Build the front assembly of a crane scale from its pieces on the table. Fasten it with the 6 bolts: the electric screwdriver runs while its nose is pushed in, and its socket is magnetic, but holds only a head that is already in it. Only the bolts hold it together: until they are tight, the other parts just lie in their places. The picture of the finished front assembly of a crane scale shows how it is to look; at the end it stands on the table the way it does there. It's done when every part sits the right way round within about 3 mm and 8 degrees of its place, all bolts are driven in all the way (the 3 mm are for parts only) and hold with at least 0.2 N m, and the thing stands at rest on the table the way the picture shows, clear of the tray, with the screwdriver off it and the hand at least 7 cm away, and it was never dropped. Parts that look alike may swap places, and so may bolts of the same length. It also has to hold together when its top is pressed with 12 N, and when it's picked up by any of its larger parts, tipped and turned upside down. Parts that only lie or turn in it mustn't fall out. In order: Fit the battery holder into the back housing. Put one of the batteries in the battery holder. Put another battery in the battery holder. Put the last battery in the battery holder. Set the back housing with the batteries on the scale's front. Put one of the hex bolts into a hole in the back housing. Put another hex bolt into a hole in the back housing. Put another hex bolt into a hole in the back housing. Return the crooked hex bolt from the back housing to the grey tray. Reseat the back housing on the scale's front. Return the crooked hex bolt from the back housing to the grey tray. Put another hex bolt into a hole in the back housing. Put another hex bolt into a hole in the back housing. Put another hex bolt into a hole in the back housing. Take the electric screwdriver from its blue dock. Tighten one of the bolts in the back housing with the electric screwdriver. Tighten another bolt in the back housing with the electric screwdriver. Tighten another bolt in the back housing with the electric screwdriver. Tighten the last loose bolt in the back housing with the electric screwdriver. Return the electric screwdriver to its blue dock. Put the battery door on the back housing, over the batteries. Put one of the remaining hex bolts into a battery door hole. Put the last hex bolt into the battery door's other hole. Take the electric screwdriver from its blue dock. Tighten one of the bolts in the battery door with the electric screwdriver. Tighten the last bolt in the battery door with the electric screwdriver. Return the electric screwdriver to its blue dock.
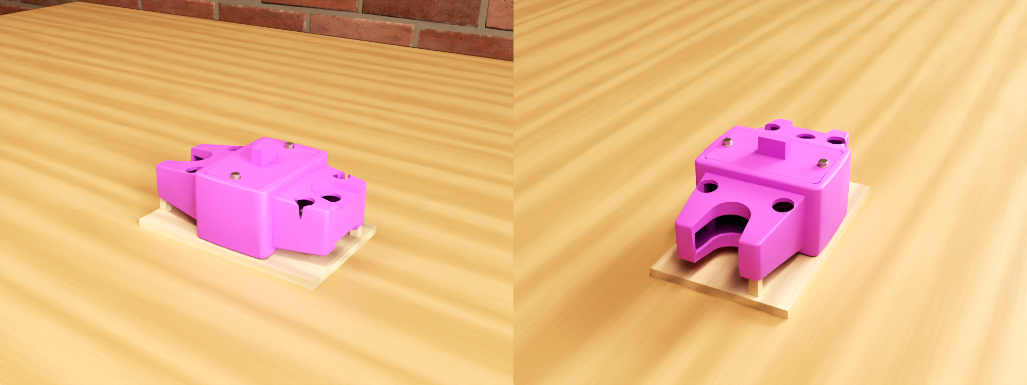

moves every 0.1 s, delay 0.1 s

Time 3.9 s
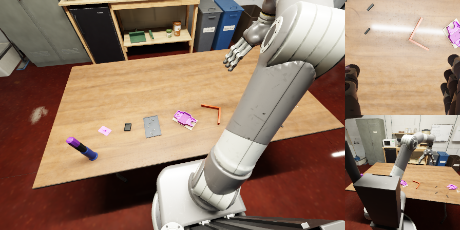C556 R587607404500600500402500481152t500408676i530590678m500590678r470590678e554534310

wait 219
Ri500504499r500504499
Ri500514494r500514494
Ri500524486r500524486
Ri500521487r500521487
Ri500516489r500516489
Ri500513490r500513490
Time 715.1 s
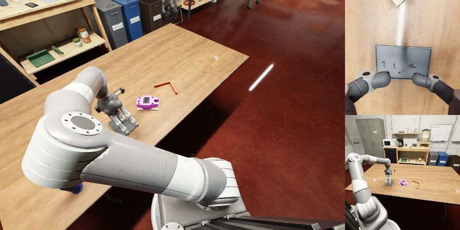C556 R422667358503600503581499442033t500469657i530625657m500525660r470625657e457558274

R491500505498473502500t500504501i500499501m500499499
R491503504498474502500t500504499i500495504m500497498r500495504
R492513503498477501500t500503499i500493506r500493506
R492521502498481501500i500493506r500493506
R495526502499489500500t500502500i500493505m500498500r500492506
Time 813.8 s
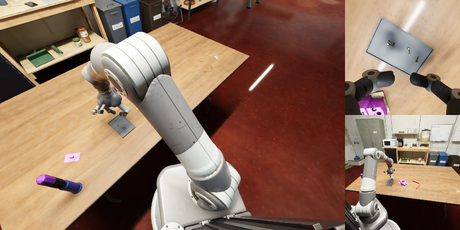C556 R420666363500600498406501535024t500475658i530625657m500523660r470622659e481545304

R491519486501521499500
R493525491500511499500
R496525495500504500500
R498518497
R499509499
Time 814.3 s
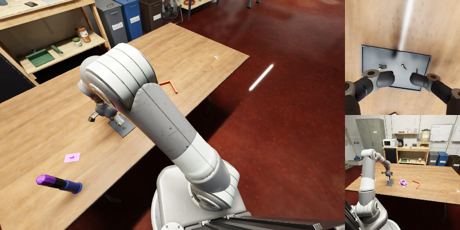C556 R416677358501600500419501558024t500475658i530625657m500523660r470622659e474549303

R500504500
hold
hold
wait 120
Rt500502500m500498500r500502498
R500501500504500499500t500505500m500495500
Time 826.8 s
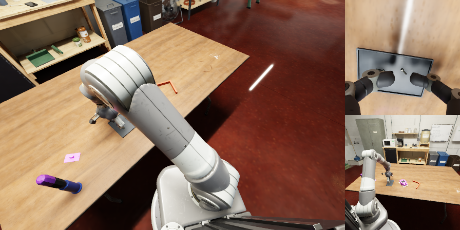C556 R416679358501600500418501558024t500475658i530625657m500523660r470622659e474549303

R499502499508500496500
R498504498512499494500t500504500m500496500r500503497
R498506498515499493500t500499500i500499501m500499500r500503497
R499505499515499493500t500501499i500495505m500496498r500500499
R499504499512499494500i500493506r500497502
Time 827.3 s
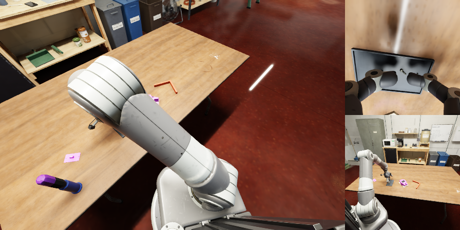C556 R416681358510598519418497557015t500479658i530624657m500517660r470621661e467551291

R499505500507499496500t500502499i500493506r500497503
R499506500i500493505m500498500r500499501
R500504500502500500500t500502500i500493505r500500499
Rt500501501i500499500m500503502r500503497
Ri500510492r500508493
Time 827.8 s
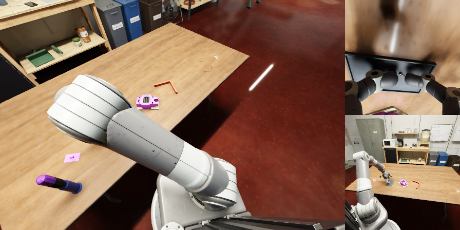C556 R416683358514595529417495556009t500481657i530614666m500514659r470614665e464553287

Ri500511491r500510492
hold
R500500500
hold
hold
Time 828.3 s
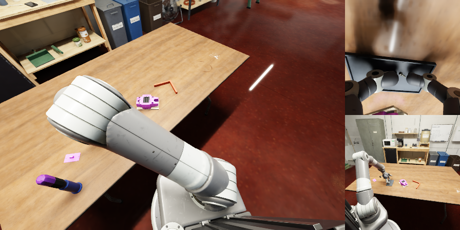C556 R415683358514595529417495556012t500481658i530624657m500517660r470625657e464553287

hold
hold
hold
hold
hold
hold
R501500501
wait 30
R501501500
R501502500
R500503500e498505498
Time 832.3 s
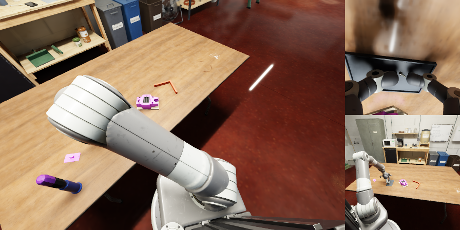C556 R416683358514595529417495556012t500481658i530624657m500517660r470625657e463553287

hold
R500501500
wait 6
Rt500499501
Rt500501501m500498500
Rt500505500m500495500
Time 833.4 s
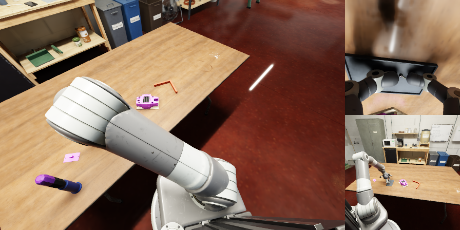C556 R416683358514595529417495556011t500482658i530624657m500516660r470625657e463553287

hold
Rt500504500m500495500
Rt500503500m500495500
Rt500503500m500495500
Rt500503500m500499500
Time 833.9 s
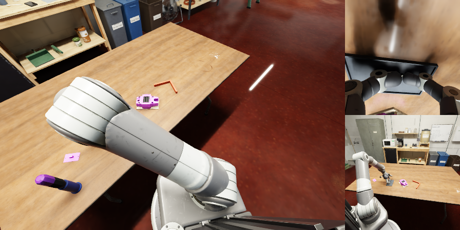C556 R416683359514595529417495556000t500487658i530624657m500510660r470625657e463553287

Rt500500499i500499501m500498498r500499501
Rt500501498i500495504m500496497r500495504
Ri500493506r500493506
Rt500502499i500492506r500493506
Ri500493506r500492506
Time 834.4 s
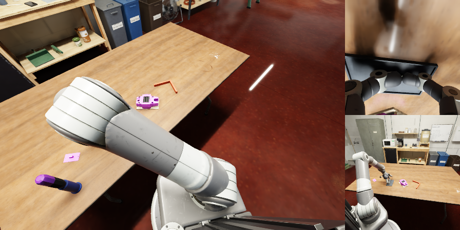C556 R416683359514595529417495556000t500487657i530619661m500509660r470620661e463553287

Ri500492506m500496499
Ri500492506
Rr500495503
Ri500492505r500495503
Ri500492505r500495503
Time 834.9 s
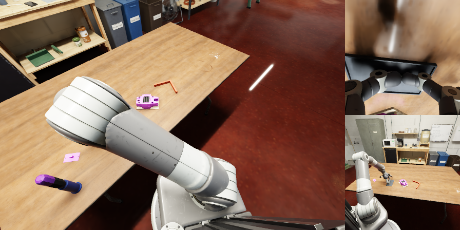C556 R416683359513595529417494556000t500486658i530615664m500509660r470609669e463553287

R501500500i500492505r500496502
R501499500
R501499500
R501498500i500494504
R501498500i500494504
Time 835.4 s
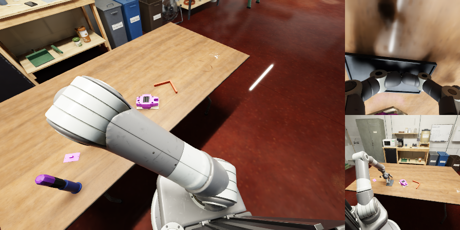C556 R416682359513595529417494556000t500486658i530612667m500509660r470605671e464553287

R501497500i500494504
R500497500
R500497500t500503499
R500497500
R500497500
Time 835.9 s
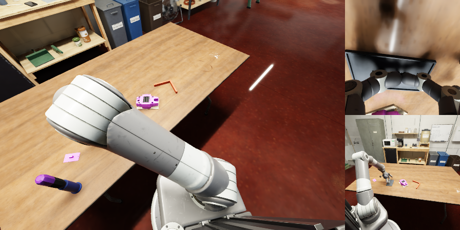C556 R416680358514595529417495556000t500487658i530606670m500508660r470605671e464552286

R500498500t500503498
hold
hold
hold
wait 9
R501496500m500498499
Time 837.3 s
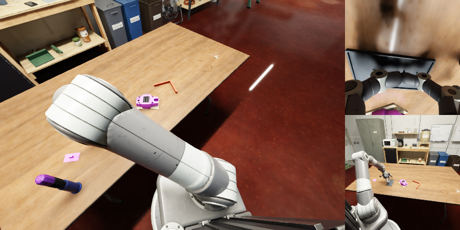C556 R416680358514595529417495556000t500487658i530606671m500508660r470605671e465552286

R502487502t500502499i500501499m500498500r500502499
R504477504i500503498m500499500r500504498
R507468508499501500500i500505497r500505497
R511465513498503500500i500506497r500505497
R516469522497508501500i500505497r500505497
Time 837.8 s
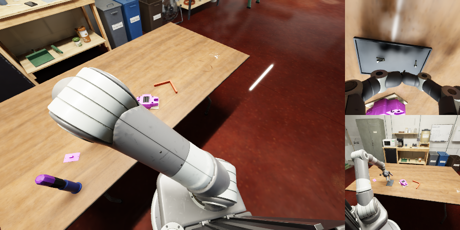C556 R418669361514595528418495557000t500487658i530610668m500509660r470609668e472546287

R521478529495512501500i500504497r500505497
R525491534493516502500
R527501536493518503500t500501499i500503498r500502498
R528503538493519504500r500502499
R528502538494519505500i500502499
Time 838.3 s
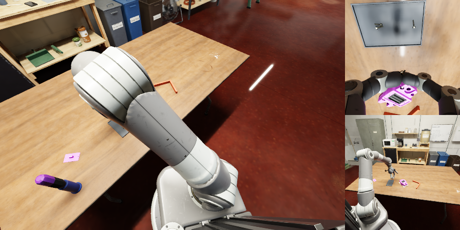C556 R430661376515598515434499575000t500487658i530615665m500509660r470615665e475546297

R528502537494519505500i500501499r500501499
R527503535494518506500i500501499r500503497
R526503533496517506500i500502498e507510526
R524502530497516505500i500501499
R519501525497513505500m500498499
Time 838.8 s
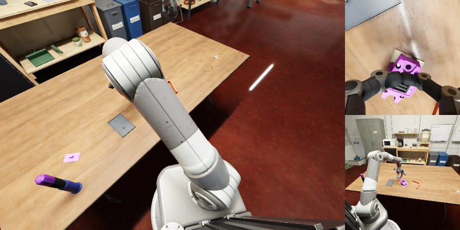C556 R446663397507600499468504595000t500487658i530618662m500509660r470615665e479553317

R515501519498509504500
R510501512499506502500
R505501506500504502500
R503501504
hold
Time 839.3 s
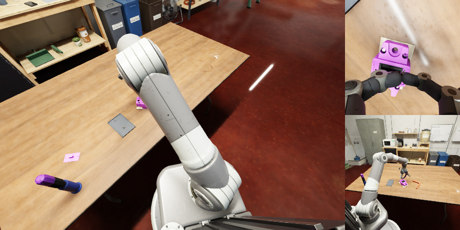C556 R452664405502600495481505598000t500487658i530618663m500508660r470615665e482555322

hold
hold
hold
hold
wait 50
R499500499499500499500
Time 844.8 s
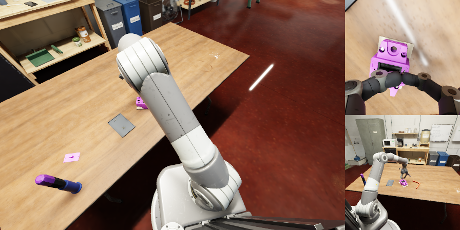C556 R452664405501600495481505598000t500487658i530618663m500508660r470615665e482555322

R494502498498500496500
R487504497496500492500
R485506496495499491500
R487508497496499492500
R492510498498499495500
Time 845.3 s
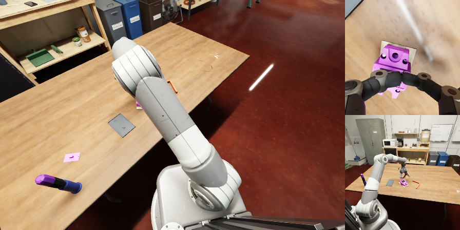C556 R448666403513599489481513597000t500487658i530618663m500508660r470615665e475564325

R497511499
R500511500500500499500
R500510500
R499506500
hold
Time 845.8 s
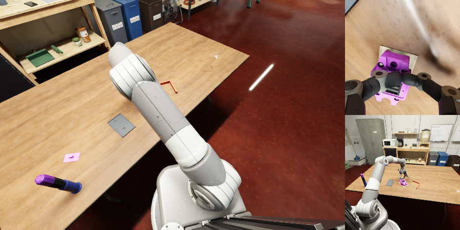C556 R446672403517598488481515597000t500487658i530618663m500508660r470615665e472568326

hold
hold
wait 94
R500501500
R500503500
R500503500
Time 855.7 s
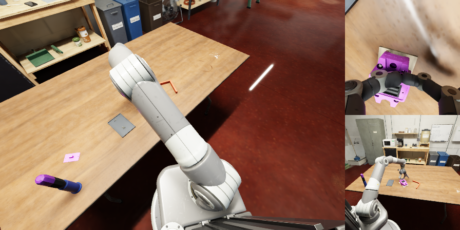C556 R446672403516598488481515597000t500487658i530618663m500508660r470615665e472568326

hold
hold
hold
hold
hold
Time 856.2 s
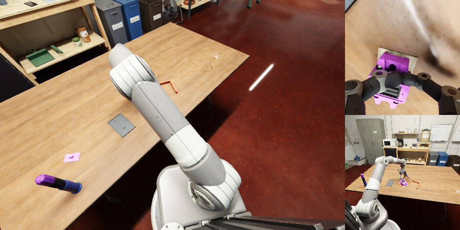C556 R446673403516598488481515597000t500487658i530618663m500508660r470615665e472568326

hold
hold
hold
Rt500501500r500505496
Rm500499500r500502498
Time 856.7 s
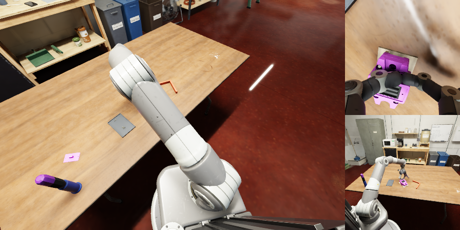C556 R446673403516598488481515597000t500487658i530618663m500508660r470615665e472568326

Rt500499500m500501500r500499500
Rt500498500m500502500
Rt500496500m500504500r500502498
Rt500496500i500502498m500507500r500508494
Ri500505496r500510492
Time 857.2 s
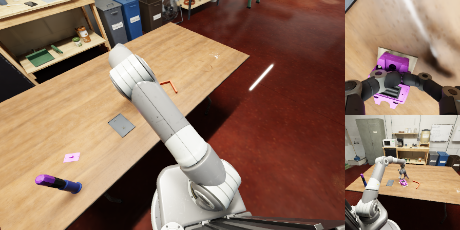C556 R446673403516598488481515597003t500485658i530618662m500511660r470610669e472568326

Ri500505496r500507494
Rt500498500i500504497r500505496
R501495500500500501500t500492500i500502498m500507500r500506495
R502490500501500503500i500501499r500505496
R503488500502501508500i500501499r500505496
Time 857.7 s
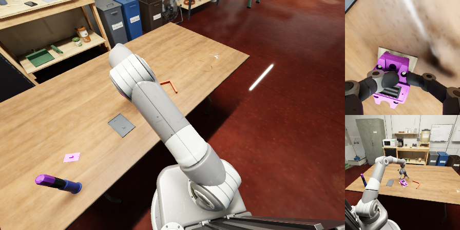C556 R446671403515598489481514597016t500479658i530623658m500519660r470616665e474566326

R505490500504502513500r500505496
R507492501505501515500r500505496
R506492500504501514500r500505495
R504494500503501511500r500504496
R503497500502500507500r500504496
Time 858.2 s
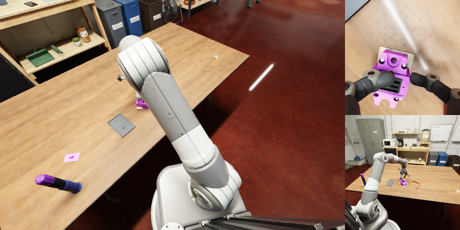C556 R448667404492600495481503598024t500475658i530625657m500522660r470621661e485553322

hold
R501500500500500501500
hold
hold
hold
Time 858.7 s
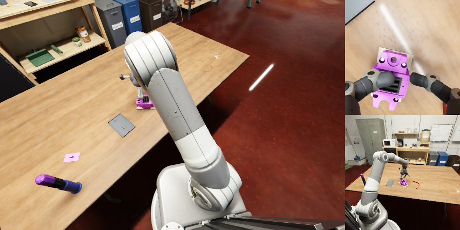C556 R448666403487599497481501598024t500475658i530625657m500522660r470620661e487552322

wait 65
R498500499500499500500
R495499495500494499500
R491499489500488499500
R485499483501481499500
R482499479501476498500
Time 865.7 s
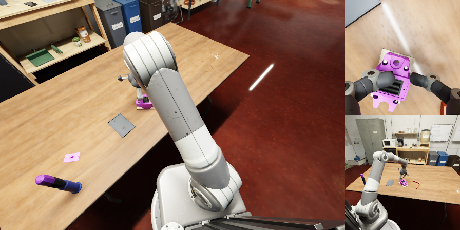C556 R446666401488599495471501596024t500475658i530625657m500522660r470620661e486551321

R479499477501474497500
R478499476501473498500
R478498476502472498500
R480498476502472498500
R480499476502473498500
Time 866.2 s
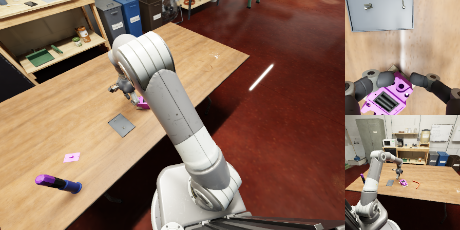C556 R433665387496600495424500565024t500475658i530625657m500522660r470620661e484549316

R480499476502473498500
R479499476502472499500
R479500476502472499500e494498489
R480499476502473499500
R480502476502474500500
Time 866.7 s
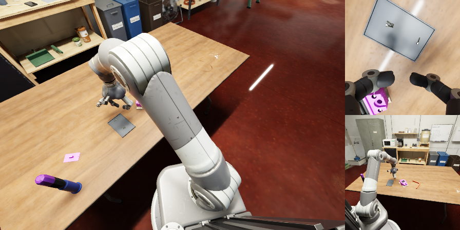C556 R422665375500600497402501522024t500475658i530625657m500522660r470620661e482548312

R482511479502478500500
R484520482501484500500
R489524488501491500500
R495523495
R497516498500500501500
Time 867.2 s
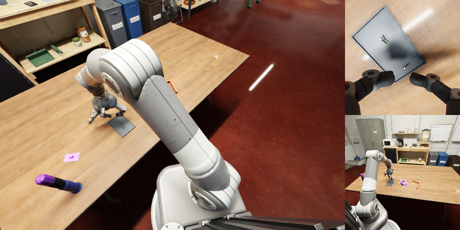C556 R413674364501600501401501485024t500475658i530625657m500522660r470620661e477551310

R498510498
R500504499
hold
hold
hold
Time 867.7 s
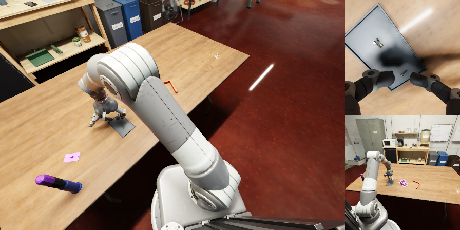C556 R412678363500600500401501485024t500475658i530625657m500522660r470620661e476552311

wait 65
R500501501497501500500t500505500m500495500r500504496
R499502503492502500500
R499505506488504500500t500505500m500495500
R499507508484505501500t500500499m500498499
R499506507484505501500t500501499i500495504m500496498r500502498
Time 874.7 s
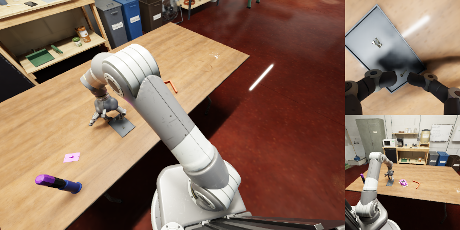C556 R412679365500599487401499490014t500480658i530625657m500517660r470620661e476559320

R499505506487504501500t500501499i500493506m500496498r500499501
R499505503491502501500i500493506r500497502
R500507501495501501500t500502500i500492506r500497502
R501506500t500501501i500506495m500503502r500507494
R500502500r500509492
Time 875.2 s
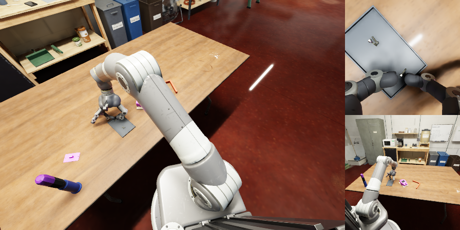C556 R411682366498595469400497495010t500480657i530616664m500513658r470616664e476566328

Rr500507494
Rm500501500r500502498
Rr500504496
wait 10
R500502500
hold
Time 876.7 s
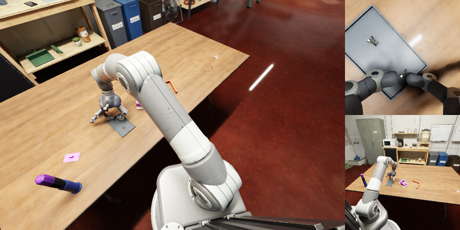C556 R411683366498595469400496495012t500481658i530624657m500516660r470622660e476567328

R500501500
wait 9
R500501500
hold
hold
hold
hold
hold
Rt500501500
hold
hold
hold
Rt500505500m500496500r500503497
hold
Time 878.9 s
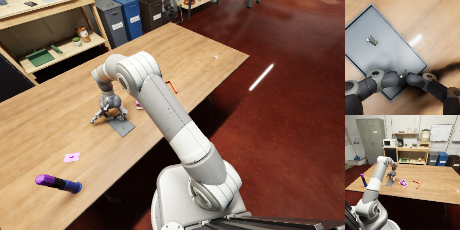C556 R411684366498595469400496495010t500483658i530624657m500516660r470622660e476567329

Rm500495500
Rt500504500m500495500
Rm500495500
Rt500504500m500496500
Rt500500499m500499499
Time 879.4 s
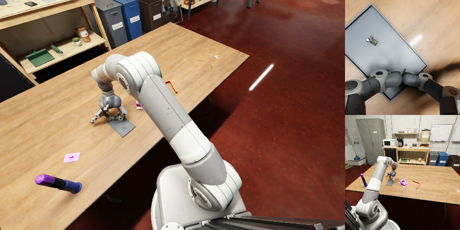C556 R411684366498595469400496495000t500487658i530624657m500510660r470621660e476567329

Rt500501498i500497502m500496497r500501499
Ri500494505r500498502
Rt500502499i500493506m500496498r500496503
Ri500492506r500496503
Ri500492506r500495504
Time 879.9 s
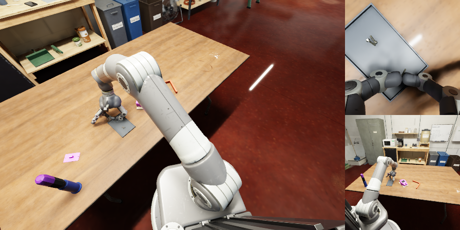C556 R411684366498595469400496495000t500487658i530617664m500509660r470619662e476567329

Ri500493505r500493505
Ri500493504r500494505
R501499500r500495504
R501498500i500496502r500495504
R500497500r500497502
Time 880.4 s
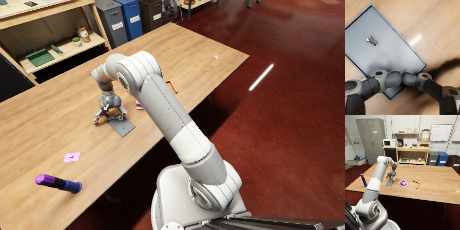C556 R411683366497595469400496495000t500487658i530607670m500509660r470616665e476566328

R500497500
R500497500i500499501e498501496
R500497500m500497499
R500496499
R500496500500500499500t500503498
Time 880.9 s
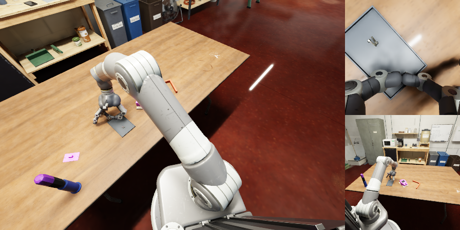C556 R411680366498595469400496495000t500487658i530606671m500508659r470610669e476565327

R500497500
R500498500t500502499
hold
hold
hold
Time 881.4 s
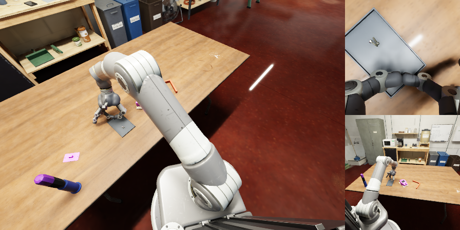C556 R411680366499595469400497495000t500487658i530605671m500508659r470610669e476565327

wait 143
R501496500
R503486501i500502499m500498499r500505496
R506474503i500504497r500506495
R510463506501498500500t500501499i500505497m500499499r500507494
R515461508501493500500i500506496m500499500r500508494
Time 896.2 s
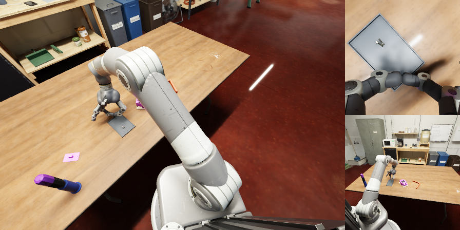C556 R414669368499595470400497494000t500487658i530609669m500508659r470610669e479560325

R523471511503483499500i500505497r500509493
R528485514505476499500i500504497
R530495514506472500500i500503498r500506495
R530500513506470500500i500503498
R531502513506470500500t500501500
